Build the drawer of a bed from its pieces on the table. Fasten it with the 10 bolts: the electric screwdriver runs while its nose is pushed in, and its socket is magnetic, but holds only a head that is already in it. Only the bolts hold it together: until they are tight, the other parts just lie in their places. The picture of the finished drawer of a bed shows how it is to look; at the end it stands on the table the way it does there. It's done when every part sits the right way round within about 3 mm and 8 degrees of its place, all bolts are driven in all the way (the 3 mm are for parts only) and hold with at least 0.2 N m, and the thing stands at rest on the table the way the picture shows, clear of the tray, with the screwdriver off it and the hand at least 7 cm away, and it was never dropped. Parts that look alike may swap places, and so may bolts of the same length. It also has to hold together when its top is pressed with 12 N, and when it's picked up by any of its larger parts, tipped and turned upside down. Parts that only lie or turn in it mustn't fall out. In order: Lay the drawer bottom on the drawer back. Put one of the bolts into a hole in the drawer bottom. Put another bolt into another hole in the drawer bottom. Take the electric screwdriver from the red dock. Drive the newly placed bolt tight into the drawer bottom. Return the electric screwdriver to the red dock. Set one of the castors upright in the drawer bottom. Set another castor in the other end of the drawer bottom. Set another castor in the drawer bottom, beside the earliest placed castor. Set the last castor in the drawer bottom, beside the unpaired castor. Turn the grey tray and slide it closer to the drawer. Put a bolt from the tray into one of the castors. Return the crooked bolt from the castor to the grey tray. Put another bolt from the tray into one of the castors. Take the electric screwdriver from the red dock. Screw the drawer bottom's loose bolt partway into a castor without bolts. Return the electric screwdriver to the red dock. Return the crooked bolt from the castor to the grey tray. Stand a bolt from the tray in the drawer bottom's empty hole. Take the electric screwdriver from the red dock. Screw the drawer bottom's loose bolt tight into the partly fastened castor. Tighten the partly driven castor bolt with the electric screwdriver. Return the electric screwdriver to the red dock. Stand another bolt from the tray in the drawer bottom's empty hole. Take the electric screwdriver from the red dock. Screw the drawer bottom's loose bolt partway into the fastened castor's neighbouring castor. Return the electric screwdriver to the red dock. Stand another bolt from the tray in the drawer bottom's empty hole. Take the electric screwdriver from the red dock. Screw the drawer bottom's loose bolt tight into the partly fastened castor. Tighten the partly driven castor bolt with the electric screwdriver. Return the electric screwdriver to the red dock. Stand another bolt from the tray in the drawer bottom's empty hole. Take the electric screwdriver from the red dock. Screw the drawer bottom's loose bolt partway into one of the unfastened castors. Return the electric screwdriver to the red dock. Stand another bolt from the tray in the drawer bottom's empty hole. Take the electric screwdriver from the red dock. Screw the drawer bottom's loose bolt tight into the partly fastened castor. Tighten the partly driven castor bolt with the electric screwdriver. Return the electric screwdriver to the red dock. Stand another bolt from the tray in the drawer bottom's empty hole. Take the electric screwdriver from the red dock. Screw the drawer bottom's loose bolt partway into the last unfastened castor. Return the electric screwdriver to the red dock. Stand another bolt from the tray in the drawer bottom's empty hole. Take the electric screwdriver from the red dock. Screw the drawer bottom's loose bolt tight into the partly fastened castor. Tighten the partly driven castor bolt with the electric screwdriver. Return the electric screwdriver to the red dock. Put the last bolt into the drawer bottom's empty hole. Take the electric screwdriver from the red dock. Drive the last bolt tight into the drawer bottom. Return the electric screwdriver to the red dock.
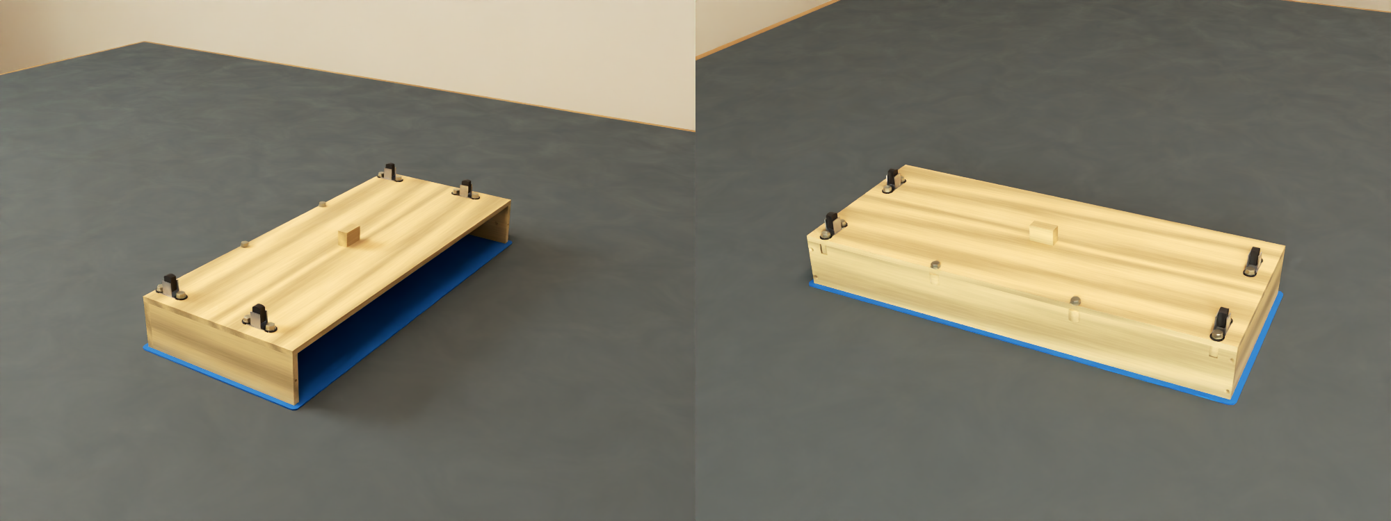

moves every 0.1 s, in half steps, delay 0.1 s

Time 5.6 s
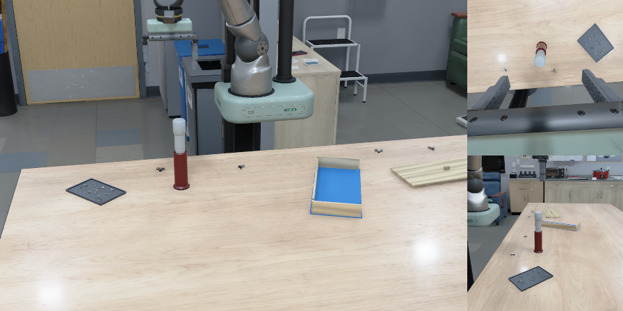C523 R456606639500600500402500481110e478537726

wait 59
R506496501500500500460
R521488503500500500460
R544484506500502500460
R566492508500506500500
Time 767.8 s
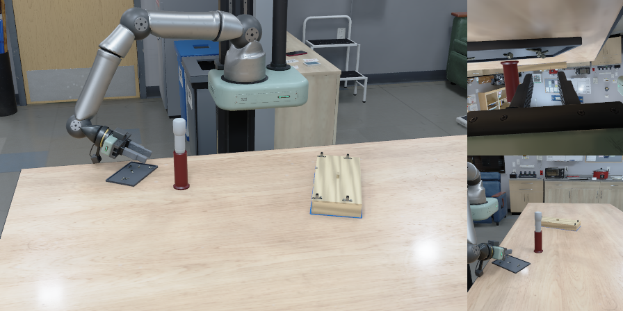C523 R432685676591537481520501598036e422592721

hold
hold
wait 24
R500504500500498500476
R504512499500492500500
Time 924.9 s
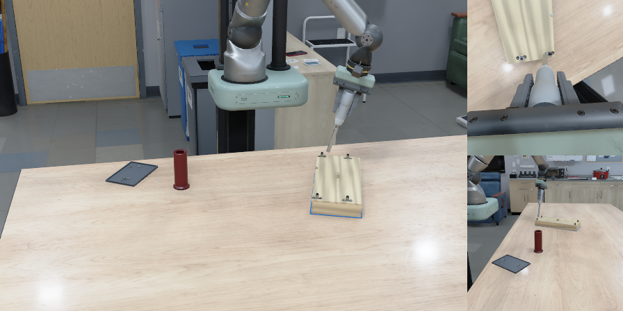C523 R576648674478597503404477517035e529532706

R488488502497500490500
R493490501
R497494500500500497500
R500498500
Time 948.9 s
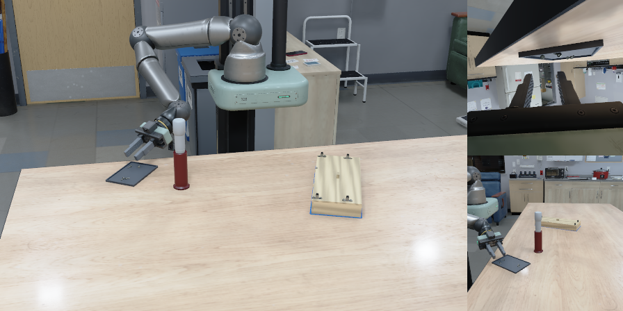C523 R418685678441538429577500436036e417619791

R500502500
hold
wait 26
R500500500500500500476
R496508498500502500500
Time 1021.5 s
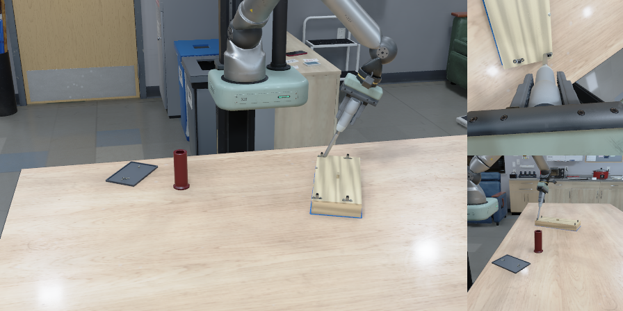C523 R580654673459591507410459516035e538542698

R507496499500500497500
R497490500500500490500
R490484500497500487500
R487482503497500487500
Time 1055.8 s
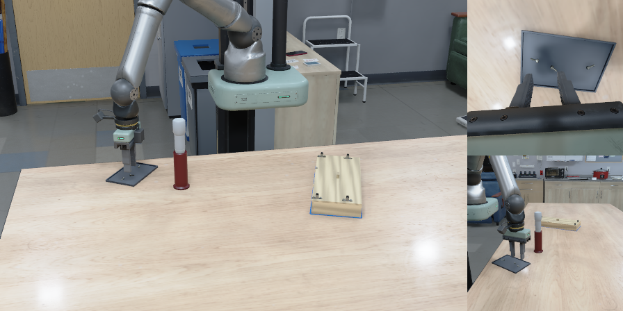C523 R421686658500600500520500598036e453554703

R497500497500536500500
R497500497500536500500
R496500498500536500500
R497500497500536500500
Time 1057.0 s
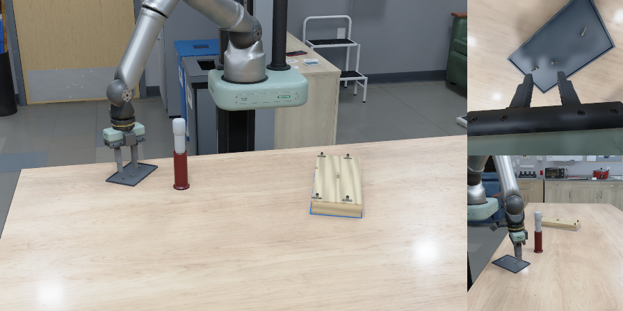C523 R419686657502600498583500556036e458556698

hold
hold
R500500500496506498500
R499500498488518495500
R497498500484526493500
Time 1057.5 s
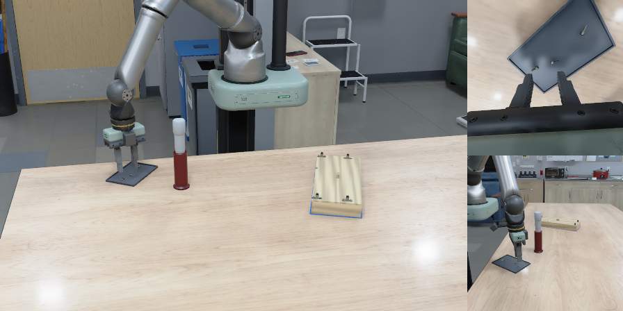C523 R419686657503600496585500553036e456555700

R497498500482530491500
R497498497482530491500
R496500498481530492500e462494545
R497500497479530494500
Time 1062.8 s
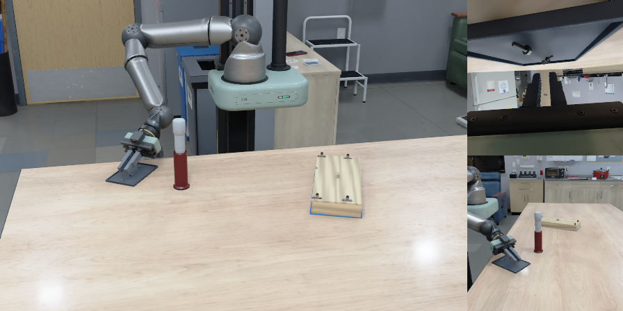C523 R415688655458544420588500453012e413614775

R497520497
R499514498
R500510500
hold
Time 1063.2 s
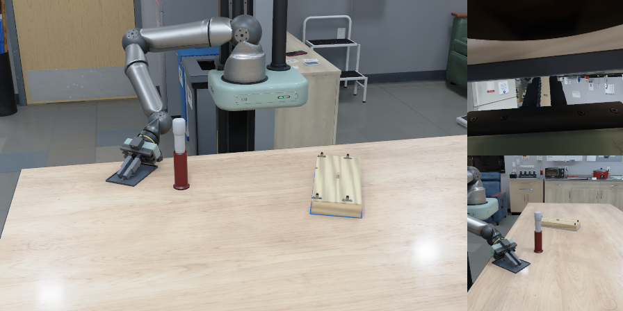C523 R414691655458544420588500453012e413617774

hold
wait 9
R500504500500500500488
hold
hold
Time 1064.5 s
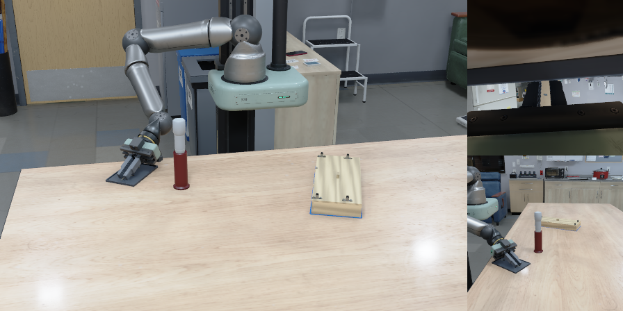C523 R414691655458543420589501454012e413618775

hold
hold
hold
hold
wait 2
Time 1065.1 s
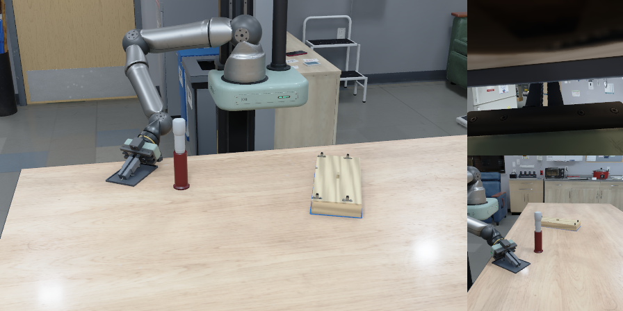C523 R414691655458543420589501453006e413618775

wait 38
R498500501
R500482500
R500456500502500499500
R500432500503496497500
R498416501506492498500
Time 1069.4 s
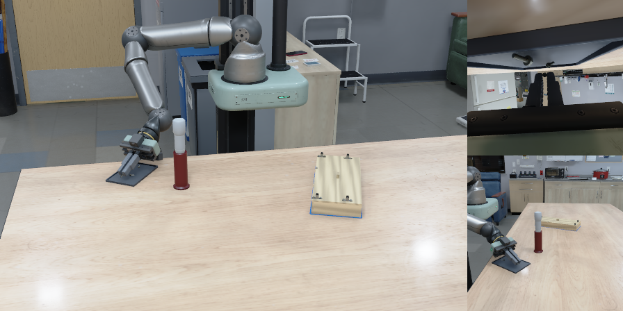C523 R414684655458544420589500454006e412608775

R499404498507488496500
R500398497509482495500
R500398497513478494500
R499400498516476494500
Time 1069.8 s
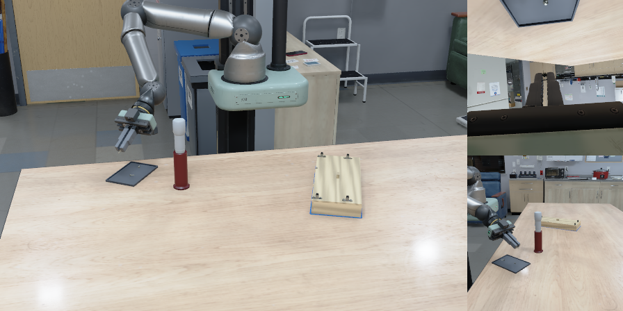C523 R414663655469550419593500464006e416579776

R502402499516474494500
R507402499517474496500
R517404496517474496500
R531408490516474497500
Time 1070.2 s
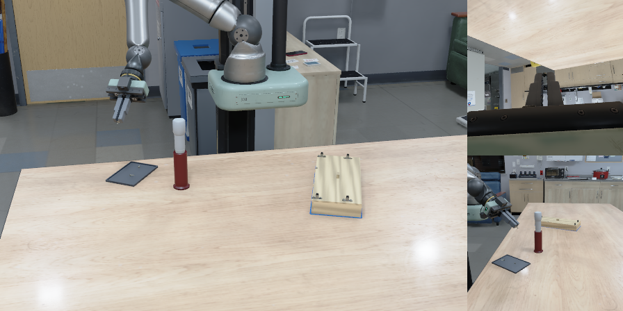C523 R415641655486561422598501483006e432547772

R547416487517472499500
R565426485517472499500
R578442482518474500500e576436460
R587460483518474500500
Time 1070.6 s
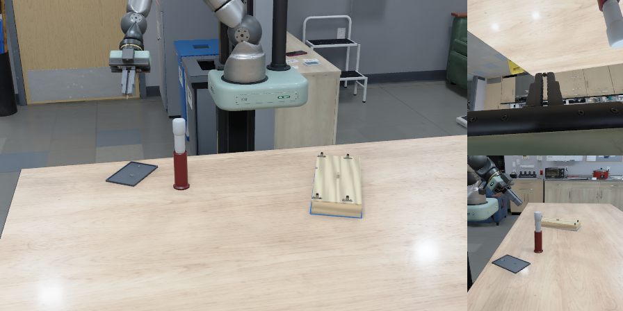C523 R428623652502571430600501503006e451528763

R593478480517474502500
R597490479517474502500
R597496479518474503500
R599500478517472504500
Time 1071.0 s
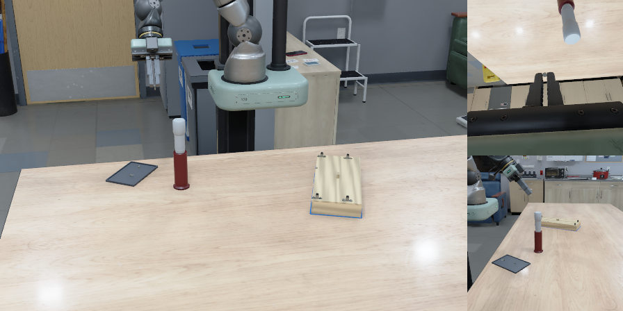C523 R449619648513580442597501523006e464521754

R599502478517472504500
R597502479518474506500e534490456
R601500481516474507500
R603500483515474509500
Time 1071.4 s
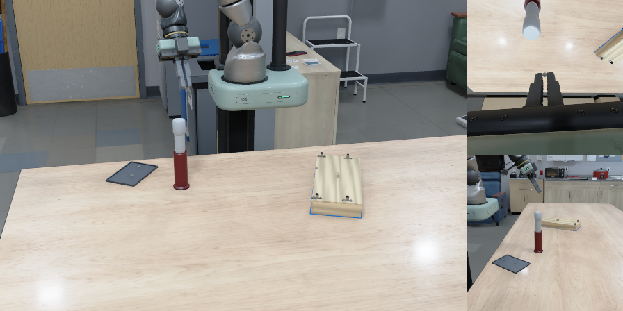C523 R471619644520588456591501542006e472519744

R601500481515474509500
R600500480515474509500
R599500478515474509500e520508452
R599500478515474511500
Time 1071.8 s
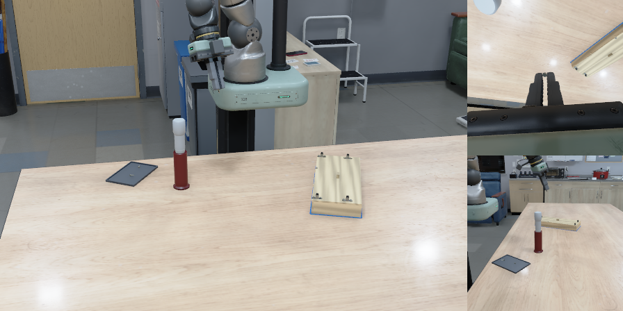C523 R493619640521593471580501560006e479519734

R597498479513474513500
R597496482512474511500e522514448
R600500483512474511500
R600506480510474512500
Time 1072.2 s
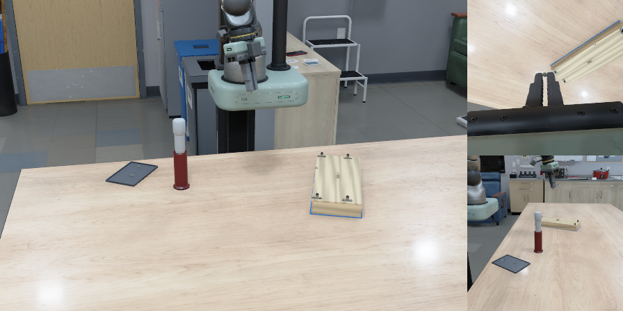C523 R515619636517597484566501575006e485522722

R601514481509474514500e534528431
R595522484510474515500
R588538484509476514500
R581552488507476515500
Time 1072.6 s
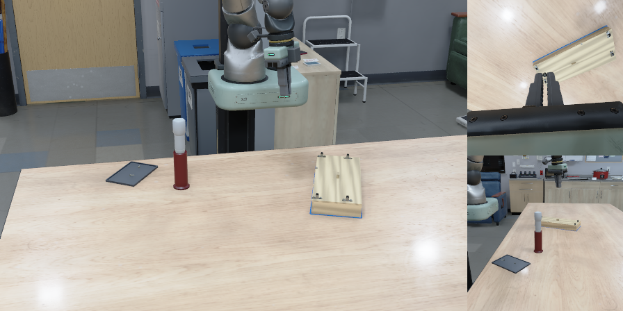C523 R536623632508600494550501586006e493529707

R565568491507474515500e544552430
R552584491507474515500
R533594493506476516500
R523598499504476515500e535554448
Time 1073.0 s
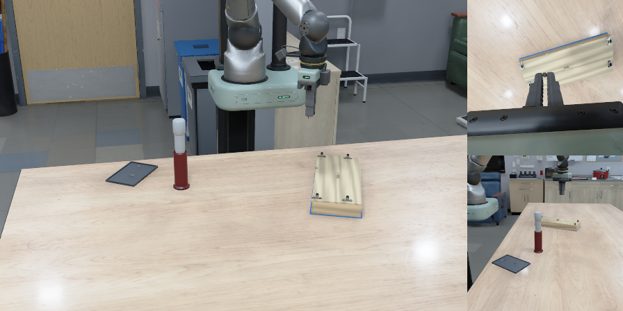C523 R550640630497600501532500595006e504541692

R513598500502480512500
R504594499500486510500
R504582502499490506500e517544468
R500572500500494503500
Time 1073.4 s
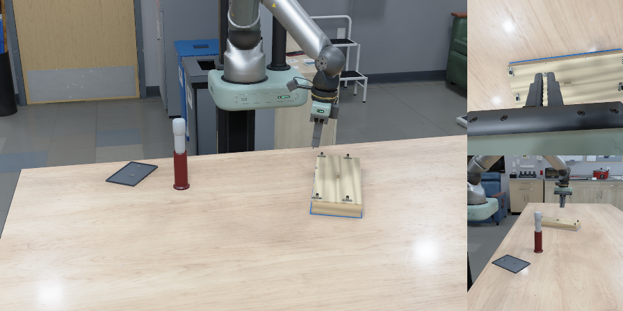C523 R552661630487599502519501598006e509552683

R497556500
R500538500
R498520501
hold
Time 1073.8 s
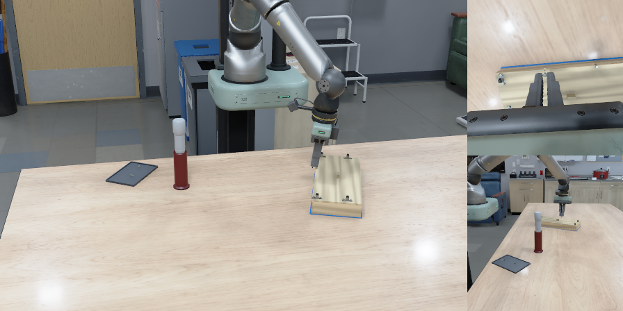C523 R552671630487599501518501598006e511556681

hold
hold
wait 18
R502502499
R504514499
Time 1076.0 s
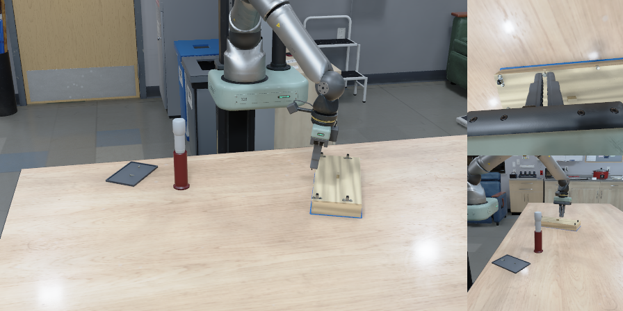C523 R552672630487599501518501598006e511557680

R510526500
R512530498
R510528497
R505524496
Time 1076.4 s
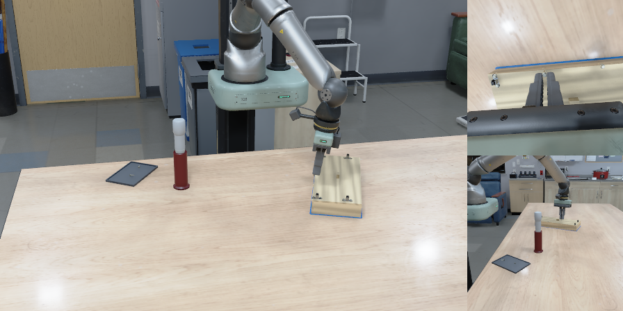C523 R554678630487599501518501598006e513561678

R502520499
R502514499
R500510500e495512494
R500508500
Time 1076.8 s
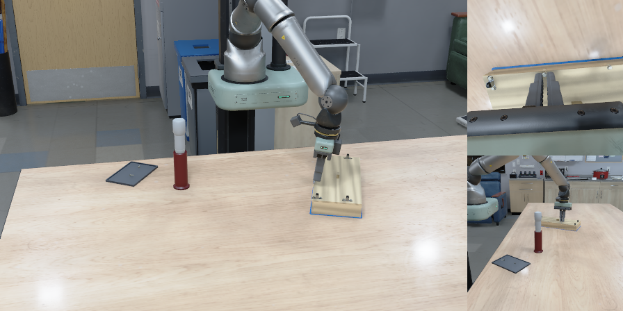C523 R554682629487599501518501598006e514564677

R500508500
R500506500
hold
hold
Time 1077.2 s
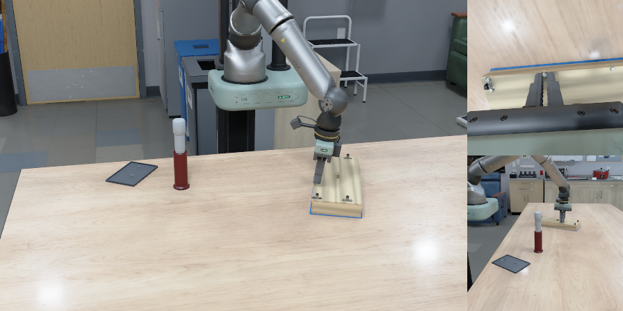C523 R554683629487599501518501598006e514564677

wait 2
R500502500
R497504500
R499504498
R500506500
hold
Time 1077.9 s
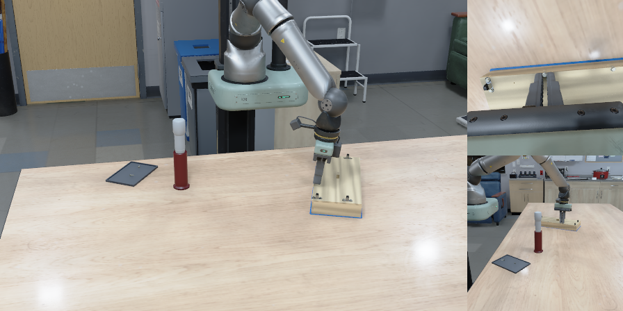C523 R554683629487599501518501598006e514565676

hold
hold
hold
hold
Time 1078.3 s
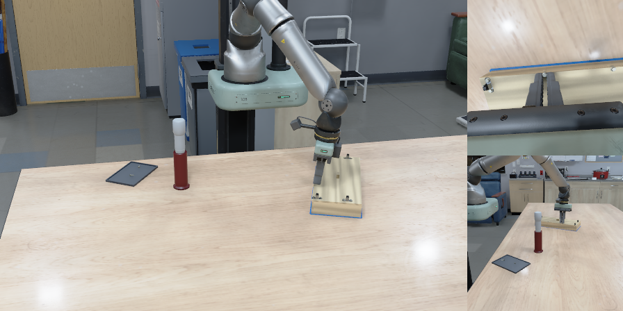C523 R554683629487599501518501598006e514565676

hold
hold
hold
R499502498
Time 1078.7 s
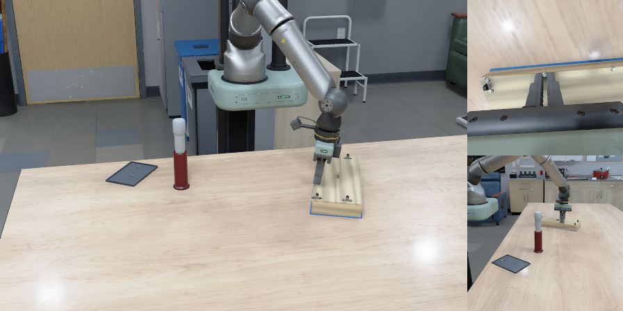C523 R554683629487599501518501598006e514565676

R499502498500500500514
R499502498500500500505
R500502500
hold
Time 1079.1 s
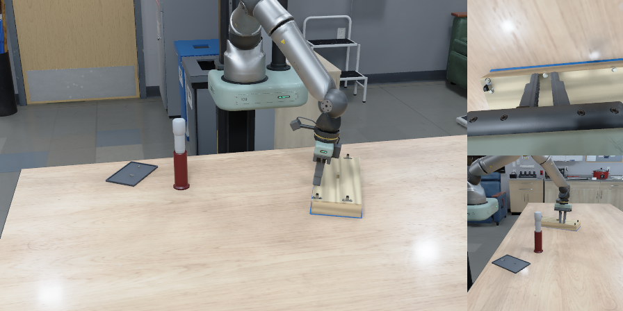C523 R554684629487599501518501598011e514565676

hold
hold
hold
hold
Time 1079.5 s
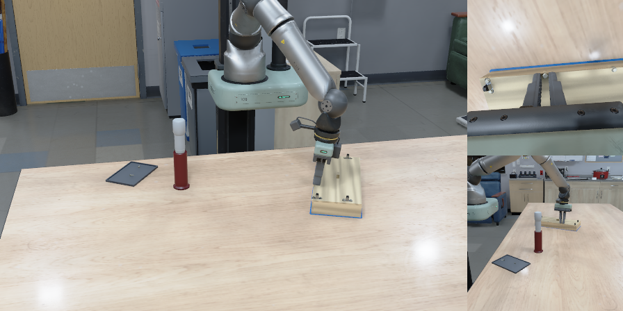C523 R554684629487599501518501598011e514565676

hold
hold
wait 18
R500490500
R496470501
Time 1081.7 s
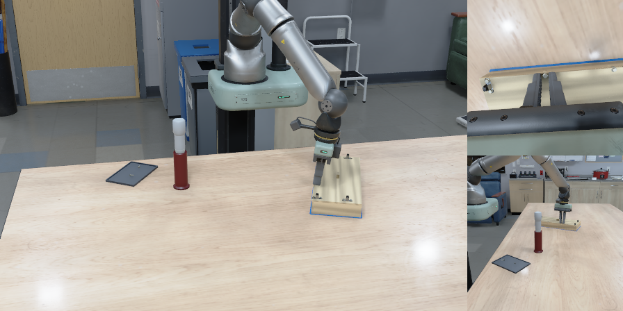C523 R554683629487599501518501598011e514565676

R478452502500500500540
R454446507502502499540
R434446511500504497540
R425450515500504497516e437450534
